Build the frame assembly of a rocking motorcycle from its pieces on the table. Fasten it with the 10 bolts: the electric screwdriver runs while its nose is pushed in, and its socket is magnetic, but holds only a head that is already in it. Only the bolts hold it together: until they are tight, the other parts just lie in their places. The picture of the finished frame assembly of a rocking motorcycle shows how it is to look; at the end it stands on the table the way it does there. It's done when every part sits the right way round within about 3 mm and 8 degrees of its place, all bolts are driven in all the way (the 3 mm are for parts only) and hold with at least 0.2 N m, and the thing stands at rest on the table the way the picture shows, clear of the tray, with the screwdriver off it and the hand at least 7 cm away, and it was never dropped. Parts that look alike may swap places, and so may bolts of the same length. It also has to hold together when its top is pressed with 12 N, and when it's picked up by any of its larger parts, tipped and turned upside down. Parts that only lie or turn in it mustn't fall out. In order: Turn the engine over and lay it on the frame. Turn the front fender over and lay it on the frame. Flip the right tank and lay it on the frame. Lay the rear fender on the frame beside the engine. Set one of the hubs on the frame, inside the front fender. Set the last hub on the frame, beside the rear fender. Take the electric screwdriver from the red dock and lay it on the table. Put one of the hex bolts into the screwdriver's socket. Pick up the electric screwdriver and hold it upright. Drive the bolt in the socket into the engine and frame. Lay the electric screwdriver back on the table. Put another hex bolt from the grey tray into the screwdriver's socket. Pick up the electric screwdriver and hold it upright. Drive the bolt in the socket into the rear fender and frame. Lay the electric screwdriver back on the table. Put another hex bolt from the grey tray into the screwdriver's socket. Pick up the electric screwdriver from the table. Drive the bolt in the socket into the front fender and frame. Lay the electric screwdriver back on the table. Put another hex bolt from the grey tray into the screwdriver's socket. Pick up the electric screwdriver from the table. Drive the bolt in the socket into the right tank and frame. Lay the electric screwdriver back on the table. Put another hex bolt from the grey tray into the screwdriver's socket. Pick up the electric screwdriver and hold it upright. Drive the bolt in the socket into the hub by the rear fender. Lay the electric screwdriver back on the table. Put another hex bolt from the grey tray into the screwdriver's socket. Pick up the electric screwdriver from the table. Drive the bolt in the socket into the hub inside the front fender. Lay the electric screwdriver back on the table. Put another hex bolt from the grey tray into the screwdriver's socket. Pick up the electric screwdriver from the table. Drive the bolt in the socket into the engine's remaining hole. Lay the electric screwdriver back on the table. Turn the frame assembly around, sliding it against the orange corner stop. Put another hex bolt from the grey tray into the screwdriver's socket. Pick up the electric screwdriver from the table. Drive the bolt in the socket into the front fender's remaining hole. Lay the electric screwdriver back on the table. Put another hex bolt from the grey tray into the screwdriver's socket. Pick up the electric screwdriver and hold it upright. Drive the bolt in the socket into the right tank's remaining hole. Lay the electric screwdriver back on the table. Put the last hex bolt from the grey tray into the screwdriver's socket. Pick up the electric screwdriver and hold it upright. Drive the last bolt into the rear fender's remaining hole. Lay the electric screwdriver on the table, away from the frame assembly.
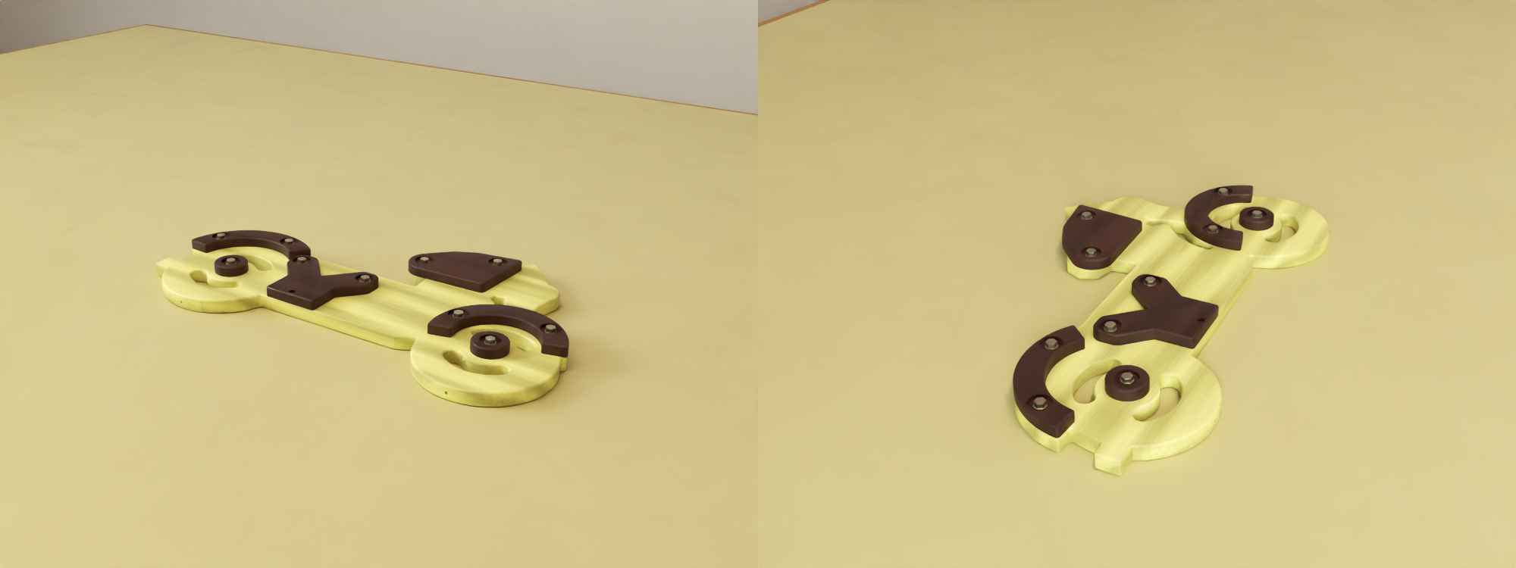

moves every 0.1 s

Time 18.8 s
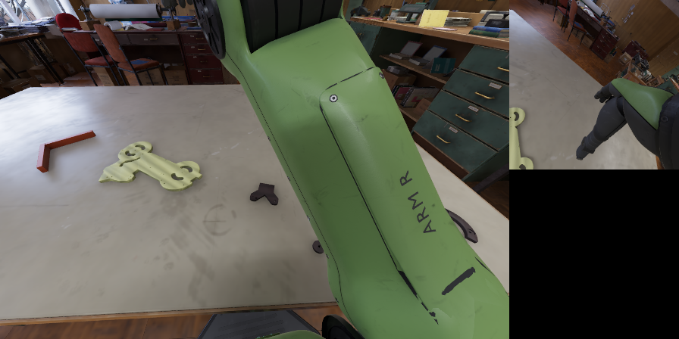C545 R463495361498600500482500598096t515488623i521606624m504606625r487607622e504497296 E489545

hold
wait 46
R502497502501500501500
R506491506504499502500
R512484512507498504500
R520478516510497506500
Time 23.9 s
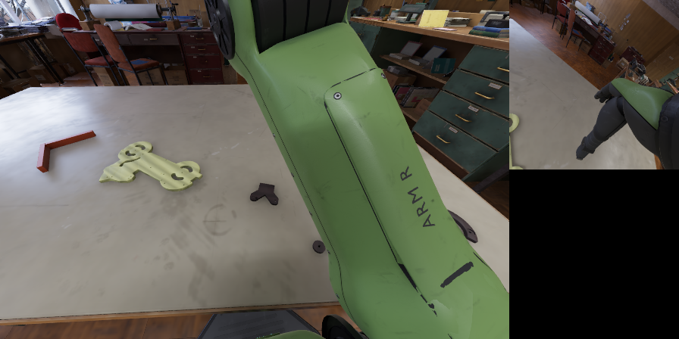C545 R467491364494600506481492598096t515488623i521606624m504606625r487607622e506498298 E489545

R526476518512497507500
R531475519514498507500
R535475516516499506500
R538476513516499505500
R540480511516500504500
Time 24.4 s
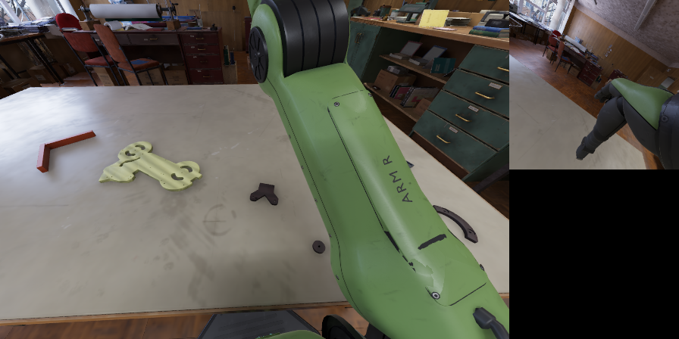C545 R484478373482593532480465591096t515488623i521606624m504606625r487607622e514507310 E489545

R542483508516501503500
R543486504516502503500
R543488500516503502500
R540490497515503501500
R535493495513503499500
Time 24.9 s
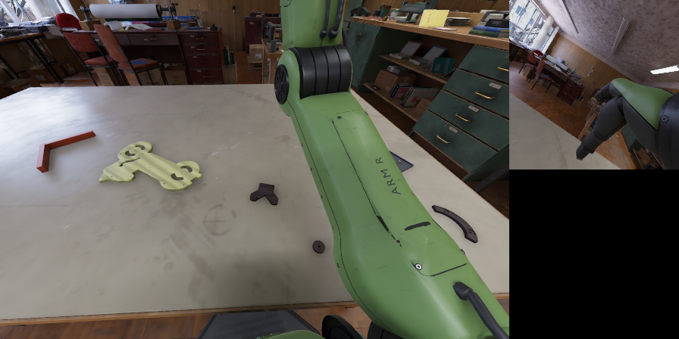C545 R505471375481579558486439578096t515488623i521606624m504606625r487607622e523519319 E489545

R529495495511503499500
R523497495509503499500
R516498496506502499500
R508499498
hold
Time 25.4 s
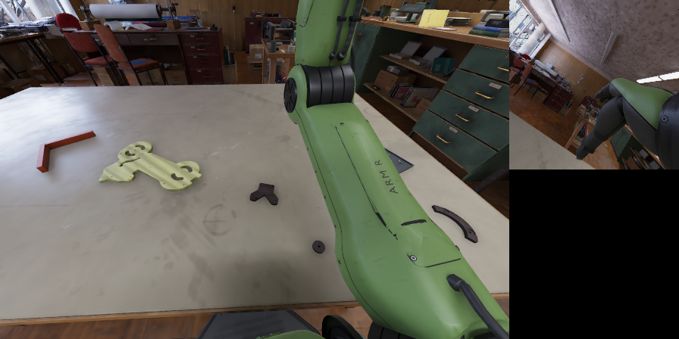C545 R514470373485572568488431571096t515488623i521606624m504606625r487607622e528525322 E489545

R500500500500500500500
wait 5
R500498500
R500495500
R500492500
R500488499e500488501
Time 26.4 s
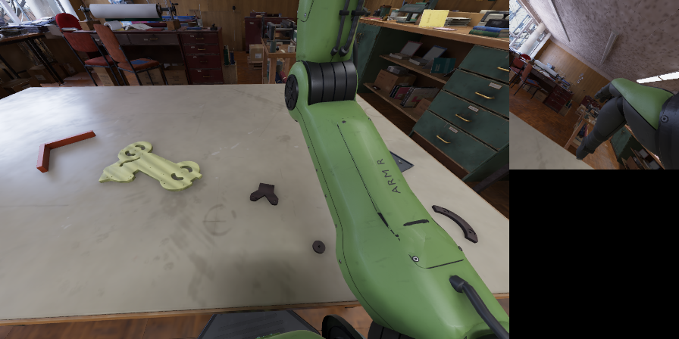C545 R514468373485572568488431571096t515488623i521606624m504606625r487607622e528523322 E489545

R500484499e499484502
R499481499e499482503
R499480500e499479502
R500476500e500476501
R500472500e500472501
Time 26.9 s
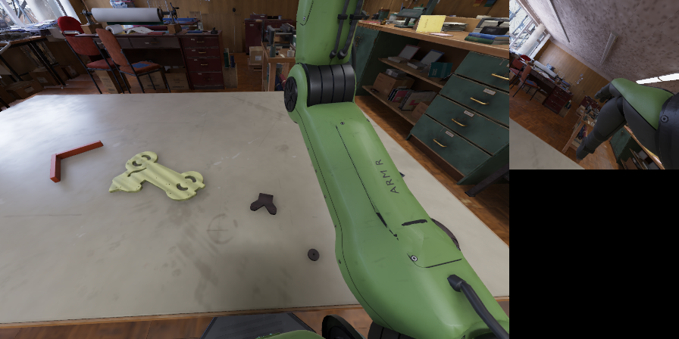C545 R514469373485572568488431571096t515488623i521606624m504606625r487607622e528524322 E489545

R500470500e500470501
R500468500e500468502
R500466500e499466503
R500463500e499463504
R500461500e499462506
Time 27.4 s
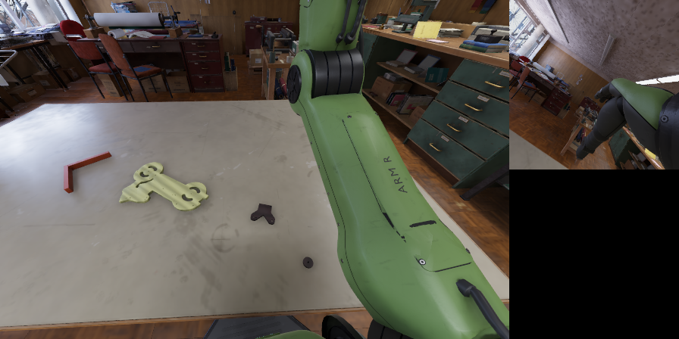C545 R514464373485572568488431571096t515488623i521606624m504606625r487607622e528519320 E489545

R500460500e499460508
R500460499e498460511
R500459500e497459513
R500459500e497459517
R500458500e496458520
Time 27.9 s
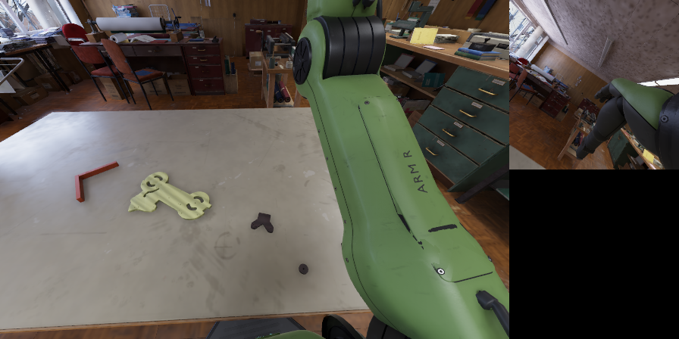C545 R514457373484572568488430571096t515488623i521606624m504606625r487607622e529510317 E489545

R500458500e496458523
R500459500e495459527
R500460500e494460531
R500461500e493461535
R500462500e493462538
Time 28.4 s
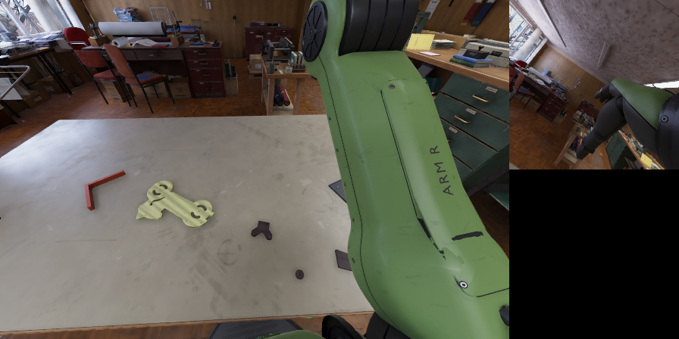C545 R514448373484570569488429570096t515488623i521606624m504606625r487607622e530503312 E489545

R500464500e492464542
R500466500e492466544
R500469501e491468547
R500471501e491470549
R500474501e491473549
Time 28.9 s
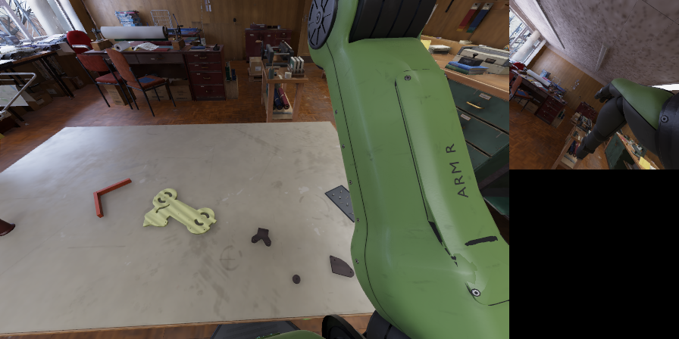C545 R514445373484570570488428569096t515488623i521606624m504606625r487607622e531500310 E489545

R500477500e491475550
R500480500e491479549
R499483501e491482548
R499487501e491486546
R499492501e492490543
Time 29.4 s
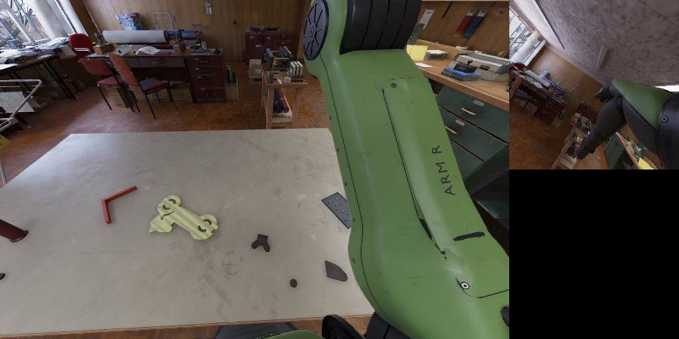C545 R514449373484570569488429569096t515488623i521606624m504606625r487607622e530504313 E489545

R500496501e493494539
Re494496534
Re495497529
Re495498523
Re496498518
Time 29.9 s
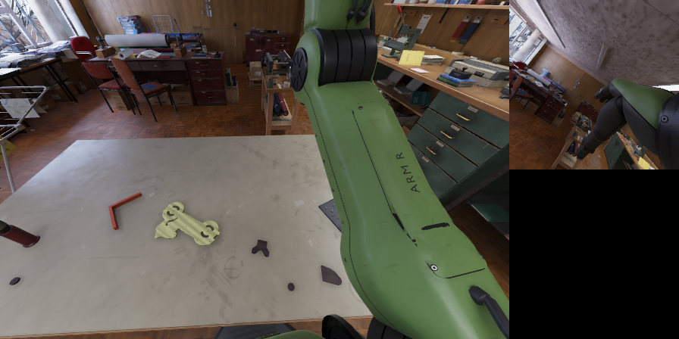C545 R514460373484571568488430570096t515488623i521606624m504606625r487607622e529516319 E489545

Re497498514
Re498498510
R499499500
R499494499
R500486499e500485499
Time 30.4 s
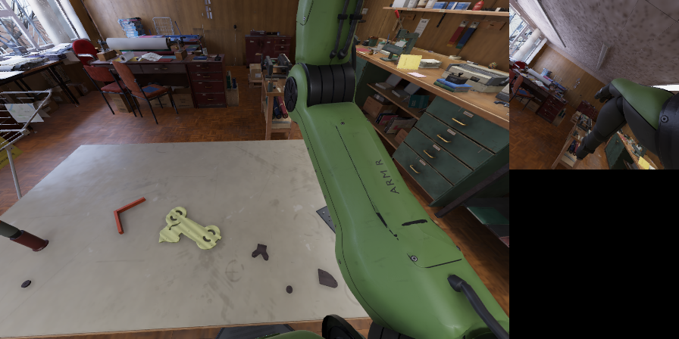C545 R514469373484572568488431571096t515488623i521606624m504606625r487607622e528524322 E489545

R500477499e500477500
R500476499e500476502
R499482500
R500490501
hold
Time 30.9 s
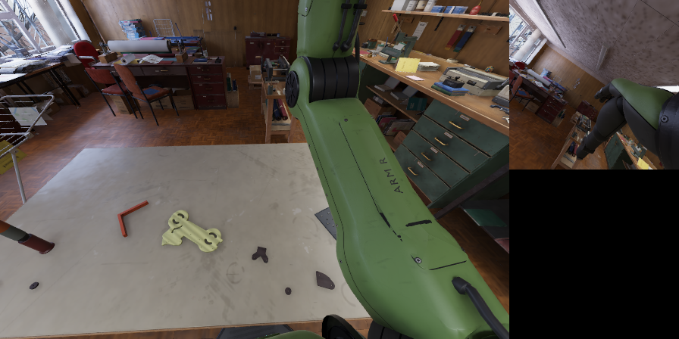C545 R514467373485572568488431571096t515488623i521606624m504606625r487607622e528522321 E489545

hold
hold
hold
hold
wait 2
R500502500
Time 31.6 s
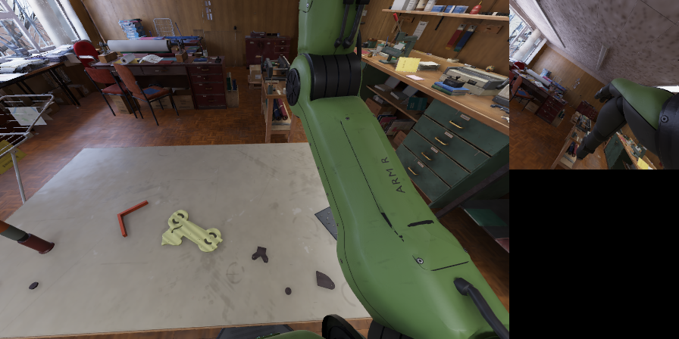C545 R514466373485572568488431571096t515488623i521606624m504606625r487607622e528521321 E489545

R499509500
R499516500e500516499
R499517500e500517498
R500511500
hold
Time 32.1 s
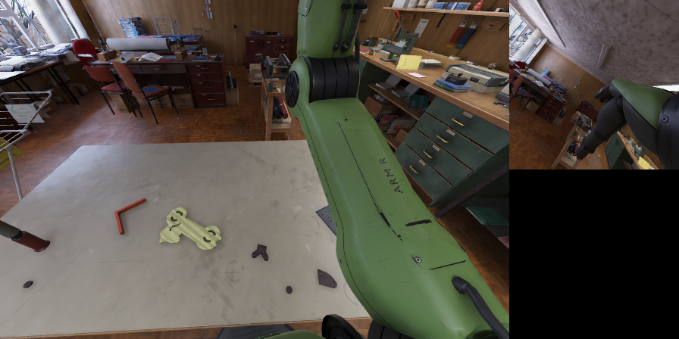C545 R514467373484572568488431571096t515488623i521606624m504606625r487607622e528522321 E489545

hold
hold
hold
hold
hold
hold
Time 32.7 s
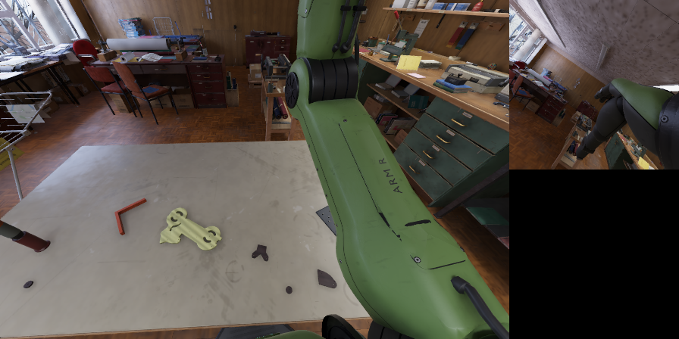C545 R514467373485572568488431571096t515488623i521606624m504606625r487607622e528522321 E489545

E503505
E513520
E522536
E525539
hold
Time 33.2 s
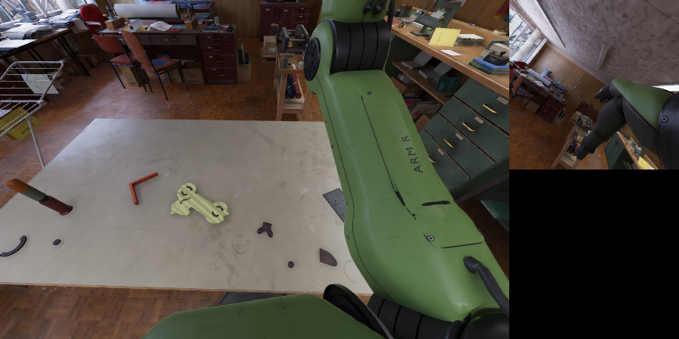C552 R526465374490572569494431572096t515488623i521606624m504606625r487607622e535520321 E494552

hold
hold
hold
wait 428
Ri499500500m500496500
Ri497500500m500476497r500484501
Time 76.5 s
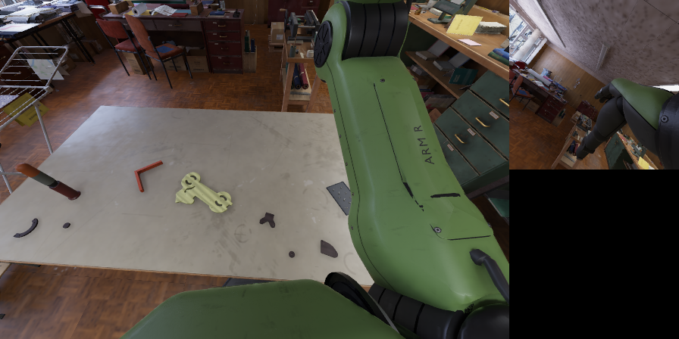C554 R528464374491572569495431572096t515488623i521606624m504605625r487607622e537519321 E495554

Ri496500500m501450480r500456492
Ri495500500m502446456r502438465
Rm502467457r503453448
Rm501488474r502479458
hold
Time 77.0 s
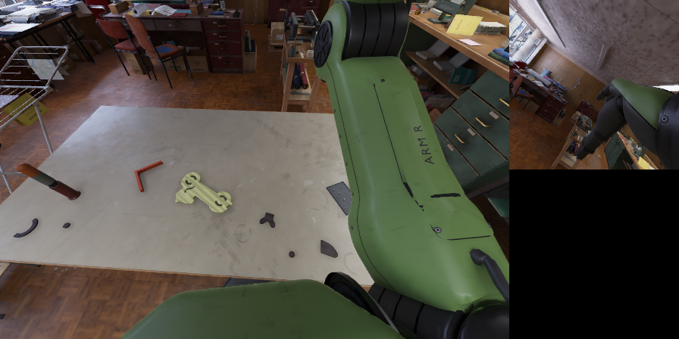C554 R528464374491572569495431572072t515488623i515605624m506544579r490539571e537519321 E495554

Rm500499495r500501492
hold
Rm500500497
hold
B500500501
R497500501 B500500508
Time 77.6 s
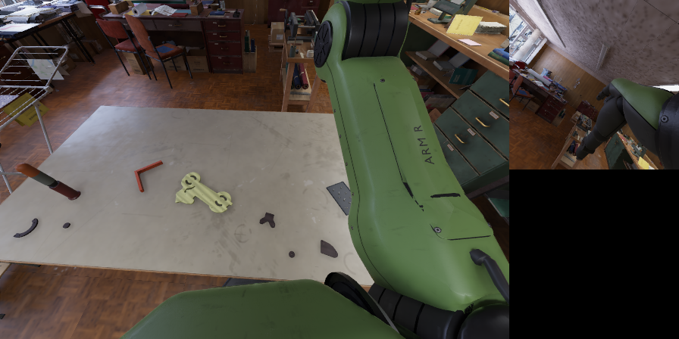C554 R528464374491572569495431572072t515488623i515605624m506544574r490540566e537519321 E495554

R490500502500498500500 B500500520
R478500503500496500500 B500500534
R469500504500495500500 B500500546
R467500504500495500500 B500500557
R469500502500495500500 B500500566
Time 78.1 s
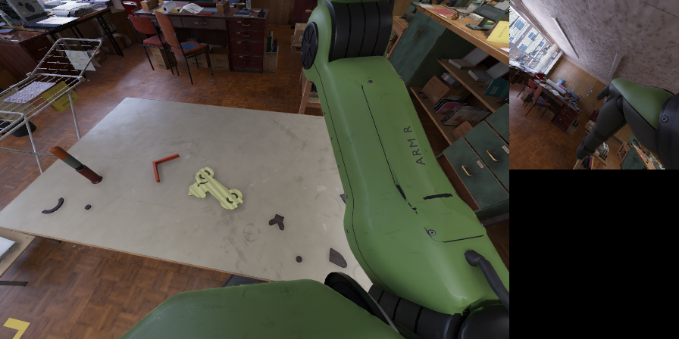C554 R518465375487572568491431572072t515488623i515605624m506544574r490540566e532519320 E495554

R473500501500495500500 B500500573
R478500500500496500500 B500500577
R483500500 B500500579
R489499500501498500500 B500500579
B500500576
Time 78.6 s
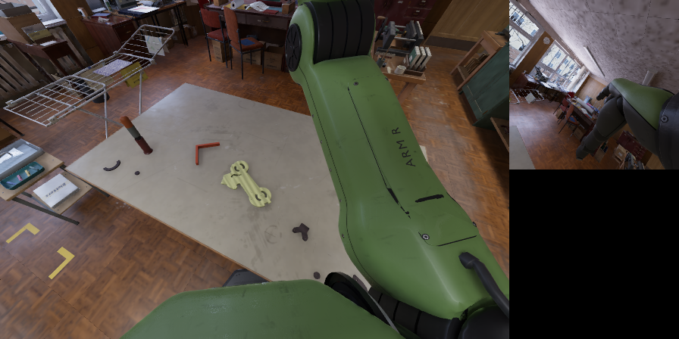C554 R507464376483572567486431571072t515488623i515605624m506544574r490540566e526519319 E495554

R503500499500500500500 B500500569
R511500499500502500500 B500500561
R517500499500503500500 B500500553
R521500499500503500500 B500500541
R525500498500504500500 B500500528
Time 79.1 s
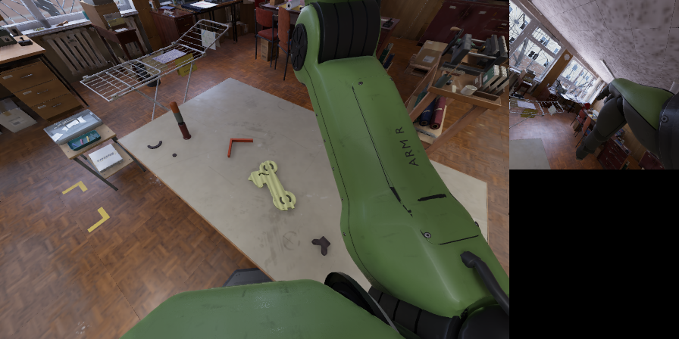C554 R513464376485572568488430571072t515488623i515605624m506544574r490540566e529519320 E495554

R530500497500505500500 B500500515
R533500496500505500500 B498500507
R526500497500504500500 B492500509
R511500498 B484500518
R491498498500499500500 B476499530
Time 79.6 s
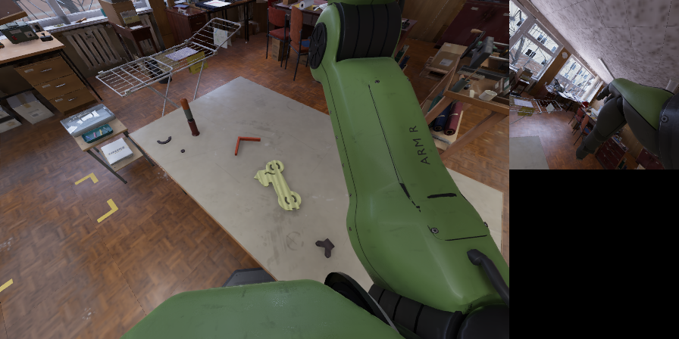C554 R525465375490572569494431572072t515488623i515605624m506544574r490540566e535520320 E495554

R478497498500497500500 B469499540
R474498499500496500500 B462498547
R477500500500496500500 B455498555
R479499500500496500500 B449497562
R480499499501496500500 B444497569
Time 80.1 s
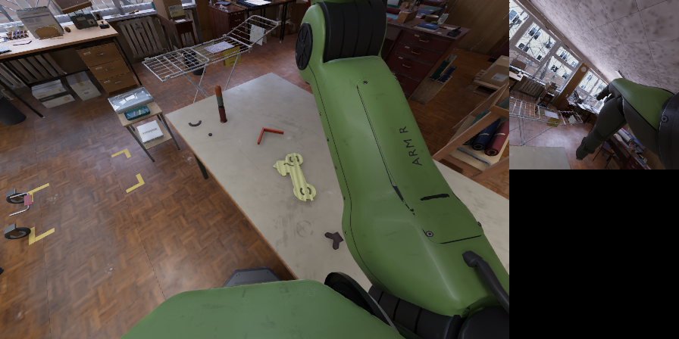C554 R515465375486572568489431571072t515488623i515605624m506544574r490540566e528519317 E495554

R480499498501497500500 B440496574
R482500499500497500500 B436495579
R486499499500498500500 B434495582
R490499498500498500500 B432495583
R495499498 B432495583
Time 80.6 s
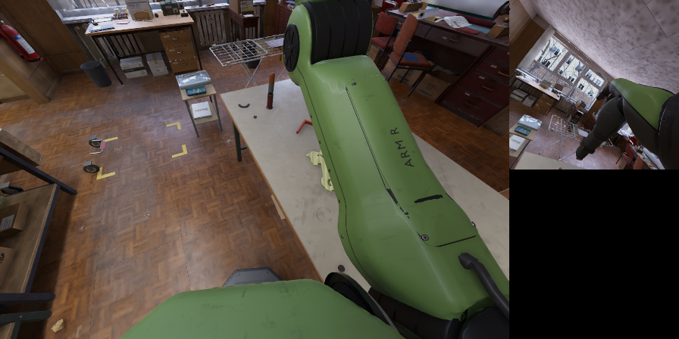C554 R506465376483572567486431571072t515488623i515605624m506544574r490540566e523519316 E495554

R498500499 B432495583
B434495582
R503500500 B436495579
R506500500 B439495575
R511500501500501500500 B443496569
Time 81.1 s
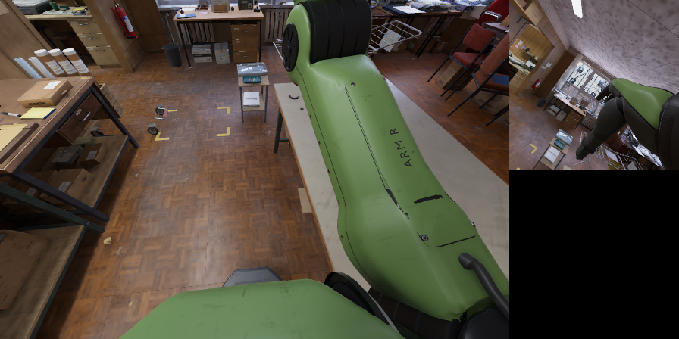C554 R505464376483572567485431571072t515488623i515605624m506544574r490540566e523519316 E495554

R515500500500502500500 B449496561
R519501502500503501500 B455497555
R519501502500503501500 B461497546
R521501502500503500500 B468498537
R523501500500504500500 B476498528
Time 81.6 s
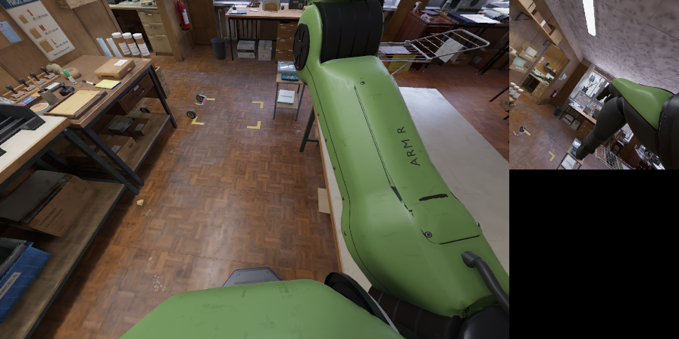C554 R514464375486572568489430571072t515488623i515605624m506544574r490540566e530519320 E495554

R525501499500504500500 B484499519
R525501500499504500500 B491499510
R524501501499504500500
R520501500500503500500
R512501500500502500500
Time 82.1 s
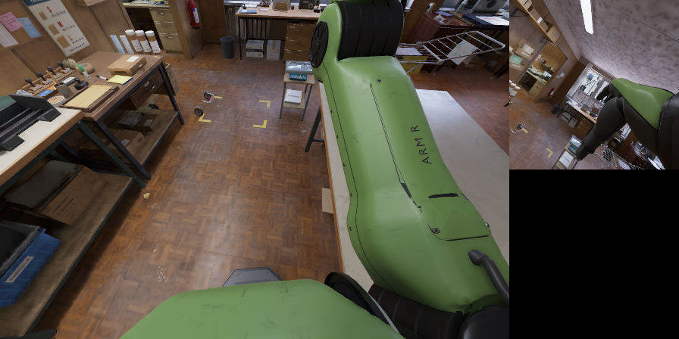C554 R526464374490572569494430572072t515488623i515605624m506544574r490540566e536520321 E495554

R505500499
hold
hold
R501500500
R502500500
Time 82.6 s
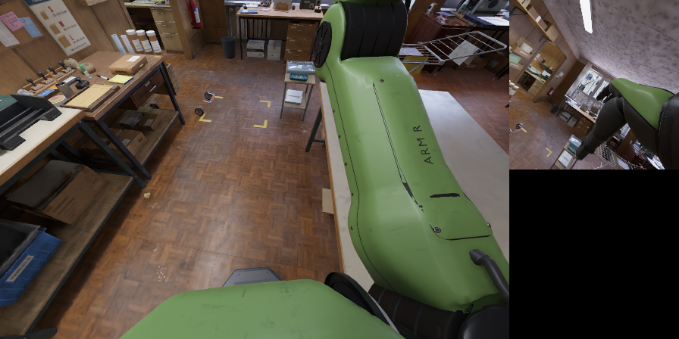C554 R528464374491572569495431572072t515488623i515605624m506544574r490540566e537519321 E495554

R502500500500500500500
hold
R499500500 B500500500
R499500500
hold
hold
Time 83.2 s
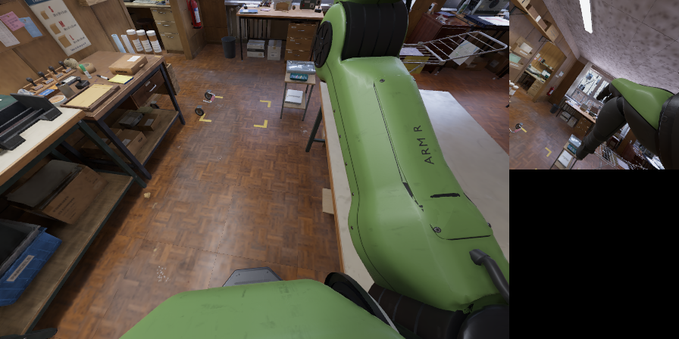C554 R528464374491572569495431572072t515488623i515605624m506544574r490540566e537519321 E495554

R501502503t500505502i500489502
R505508512500501500500t500512501i500483498
R510516522500502500500i500484496
R514522528500503500500t500511499i500488488
R517527531500503500500t500510494i501490485
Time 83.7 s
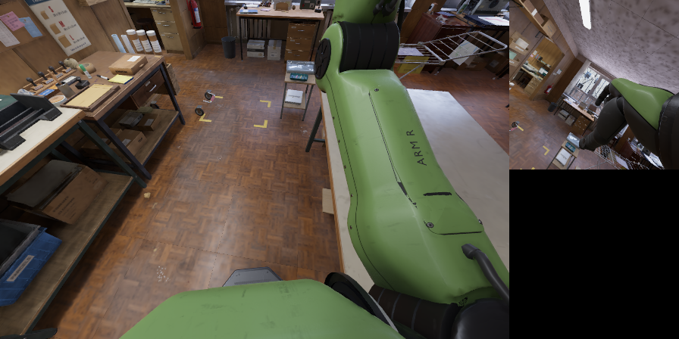C554 R532470382493572569497431572049t515501624i515585619m506544574r490540566e539525323 E495554

R519530533500504500500t500512487i500496492
R520532533500504499500t500511484i500497494
R521534533499504499500t500507496i500497498
R522536531499504499500t499503503i501493496m500500497r500500497
R522538529500504498500t500502504i501495498
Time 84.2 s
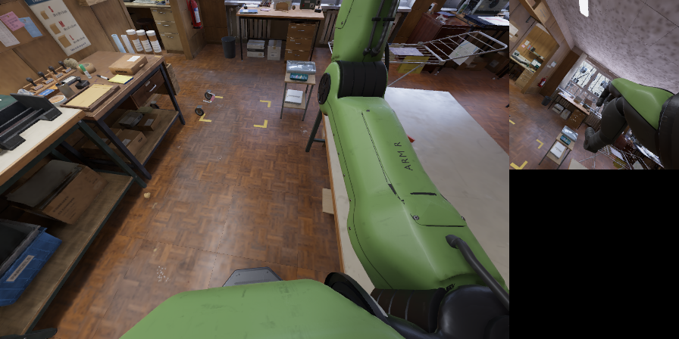C554 R543489400500573568502432573029t515515614i516574607m506544573r490541564e545538326 E495554

R522538527500504498500t500502500m500500497r500500497
R523539526500504498500t500496497i499504501m501500500r500500499
R523540523500504498500t500499493m500500503r500500503
R523541521500504497500t501499495
R523541519500504497500
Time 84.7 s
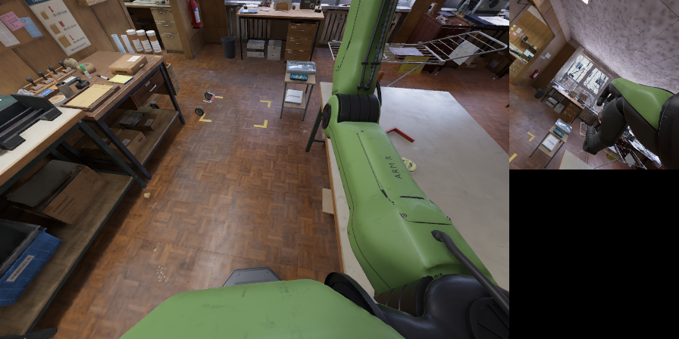C554 R554508412507573568504432573030t516515609i516577607m506544574r490540565e552553326 E495554

R524542517500504496500t500501498
R524544516499504496500
R524544515499504496500
R524544513500503496500
R525544510500503495500
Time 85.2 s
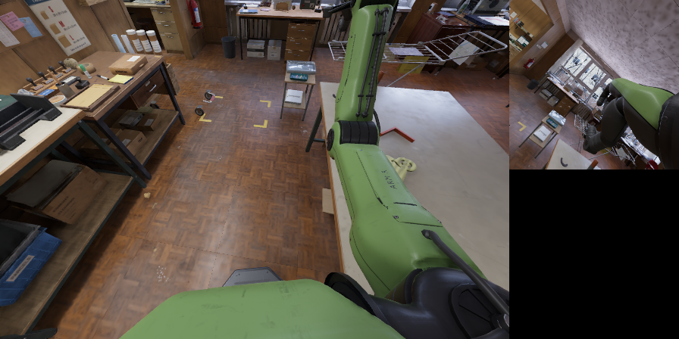C554 R568533421518572567503432573030t516516607i516578607m506544574r490541566e559568323 E495554

R525544508499503495500
R526545507499503495500
R525545505499503495500
R525546502499503494500
R525546500500502494500
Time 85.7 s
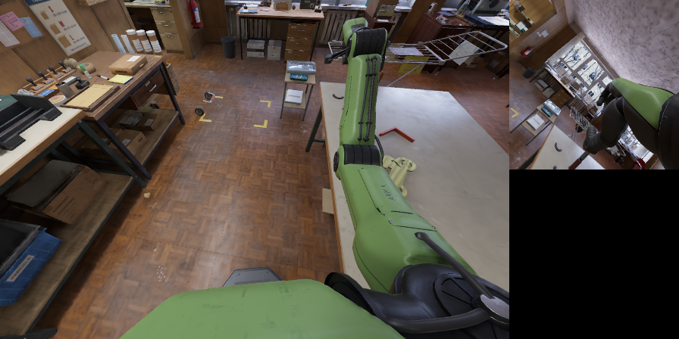C554 R581557423528571564500433574030t516516607i516578607m506544574r490541566e566581317 E495554

R526545498500502494500
R525545496499502493500
R525544494499501493500
R525545492499501493500
R526544490499501493500
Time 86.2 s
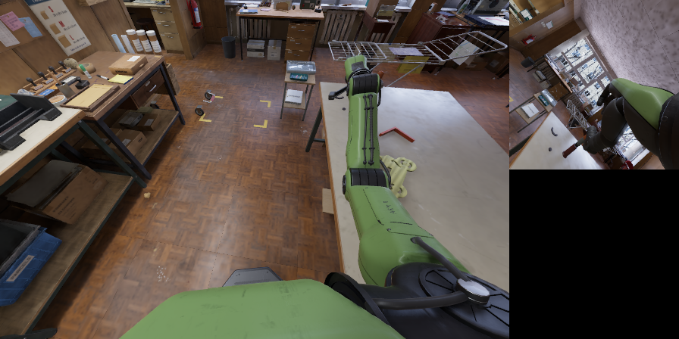C554 R593578421537568563495434575030t516516607i516578607m506544574r490541566e574593308 E495554

R526544488498501492500
R525544486499500492500
R525543484499499492500
R525543482498499491500
R525542480498499491500
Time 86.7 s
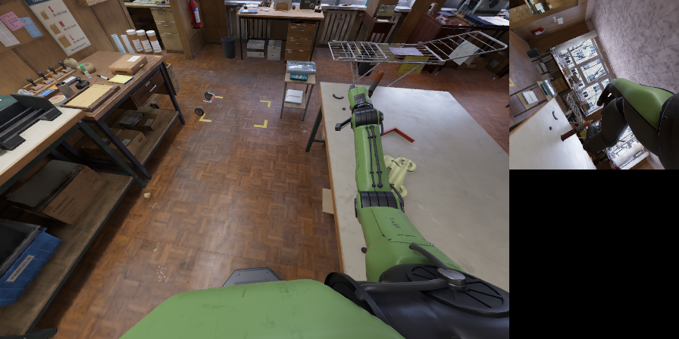C554 R608603413548563561484438577030t516516607i516578607m506544574r490541566e582602296 E495554

R524541477498498491500
R524540475498497491500
R524538473498497490500
R523538472498496490500
R522536469498495490500
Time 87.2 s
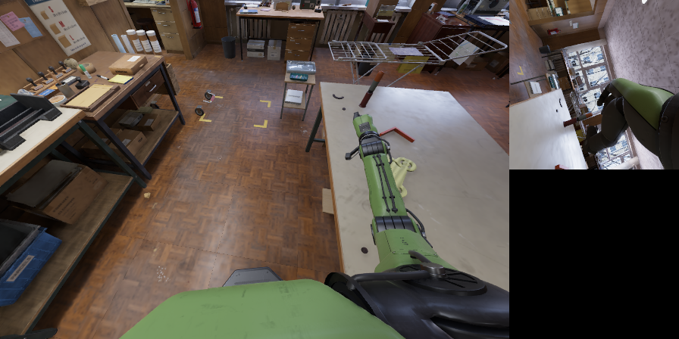C554 R621623399555556562469444577030t516516607i516578607m506544574r490541566e591608281 E495554

R522535467497495490500
R521532465497494490500
R520531463497493491500
R519530461496493491500
R519529459496492490500
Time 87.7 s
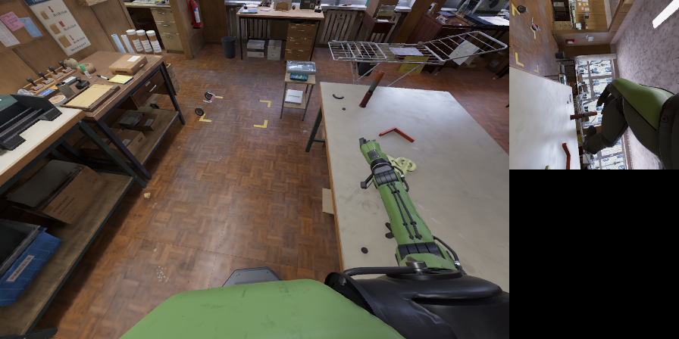C554 R631638382556550566453454575030t516516607i516578607m506544574r490541566e601608264 E495554

R518526457496491490500
R517524455495490491500
R515522454495489491500
R514520453495488491500
R513518452494487492500
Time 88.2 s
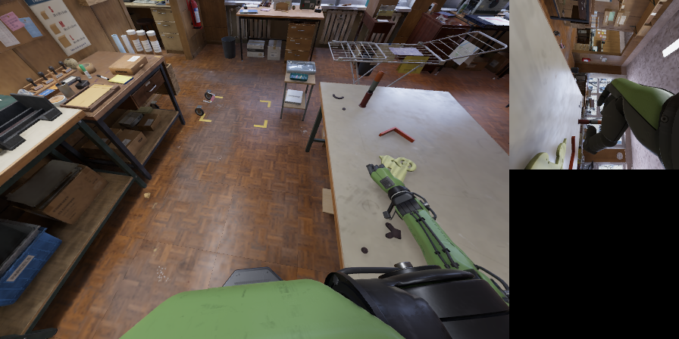C554 R641651357550546573430472566030t516516607i516578607m506544574r490541566e610602249 E495554

R512516451493487493500
R511514450493486494500
R509512449493486495500
R508511449492487496500
R506511449492487497500
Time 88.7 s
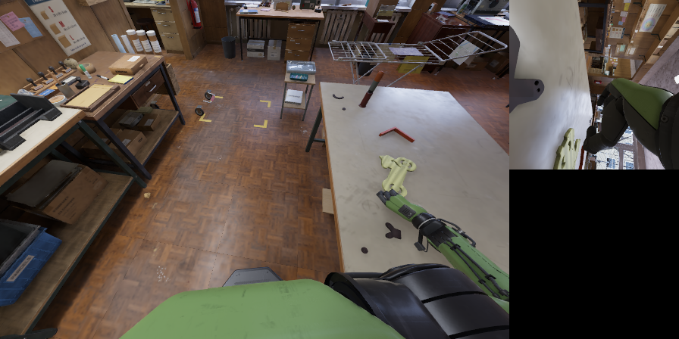C554 R645658333538551577415486551030t516516607i516578607m506544574r490541566e618592238 E495554

R505510449492488498500
R503509449491489499500
R502508453491491500500
R500508459493493501500
R500510469495496500500
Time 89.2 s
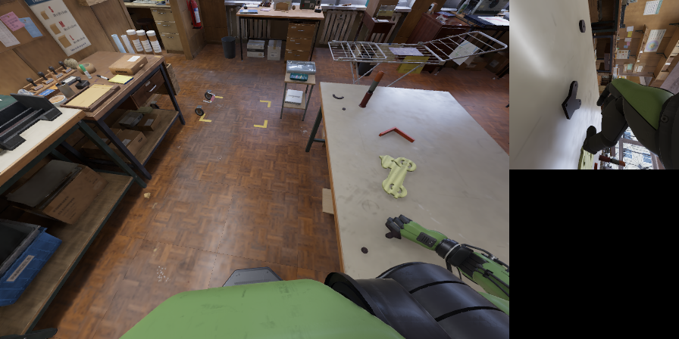C554 R647663308524561575407493536030t516516607i516578607m506544574r490541566e622584231 E495554

R499510479497499499500
R499506490
R500502497499500500500
hold
hold
hold
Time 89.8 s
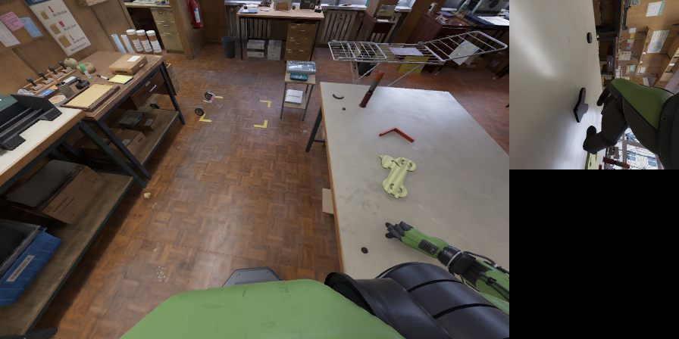C554 R647666302524563573407495535030t516516607i516578607m506544574r490541566e621584229 E495554

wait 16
R499502500500500500500
R496509497500502499500
R495516494500504498500
R495517495501505497500
R497513497501505497500
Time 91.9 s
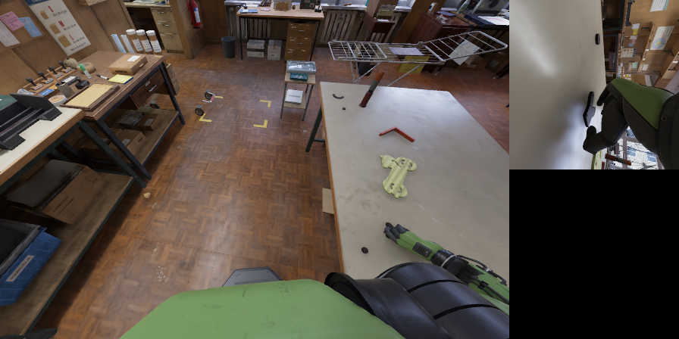C554 R645671301529563572408497539030t516516607i516578607m506544574r490541566e619587227 E495554

R499507499
R500502500
hold
Rt501504499i501495500
R500500500t500502500i500498500m500500499r500500499
